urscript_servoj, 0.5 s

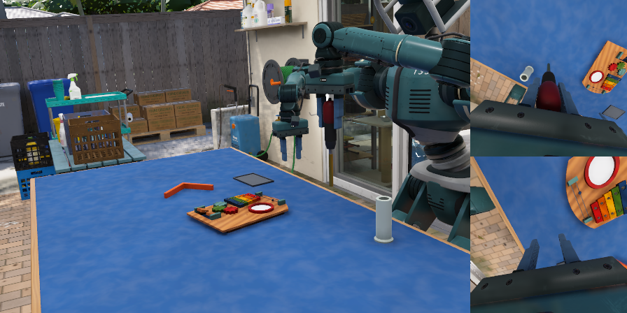R joints 104 78 -109 131 -91 84 -32, 328 -302 141, 0 0 -100, 100 -9 0, 40. L joints 107 28 -83 96 -73 102 92, 432 83 315, 1 0 -100, 34 -94 0, 34. Torso joints 350. Base. Camera 1084 1050 520, -37 -90 -23, -92 39 -7
servoj([1.8226, 1.3626, -1.9033, 2.2945, -1.5890, 1.4685, -0.5564]) # right
rq_move(162) # right
servoj([1.8741, 0.4805, -1.4539, 1.6835, -1.2753, 1.7861, 1.5987]) # left
rq_move(175) # left
set_torso([0.350])
set_base([0.000, 0.000, 0.0000])

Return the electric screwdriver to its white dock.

servoj([1.8267, 1.3623, -1.9003, 2.2949, -1.5843, 1.4739, -0.5560]) # right
servoj([1.9157, 0.7059, -1.4040, 2.0922, -1.1429, 1.7675, 1.7990]) # left
rq_move(254) # left
set_torso([0.349])
